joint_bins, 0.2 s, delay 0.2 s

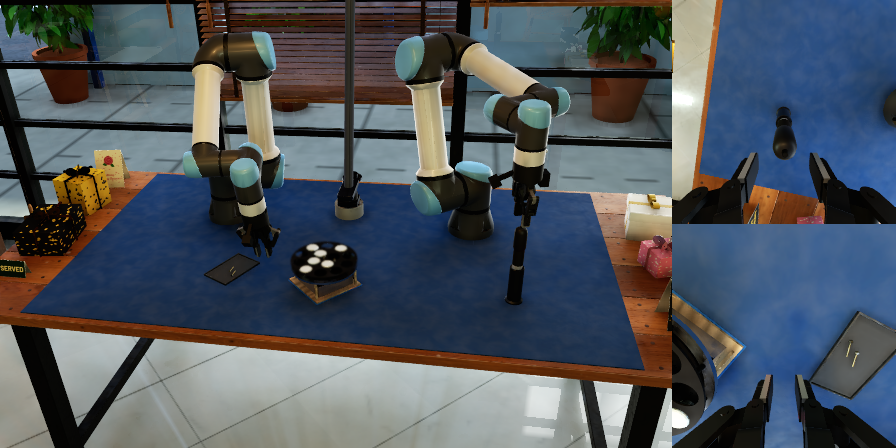R joints 13 4 122 118 85 15, 428 -181 861, -16 4 -99, -4 -100 -4, 24. L joints -37 -14 113 99 90 -112, 449 542 1036, -1 -1 -100, -97 -26 1, 55. Camera 2000 385 1867, -85 -19 -49, -19 98 -4

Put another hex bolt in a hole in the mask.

116 143 114 101 130 114 72 128 128 128 128 128 128 164
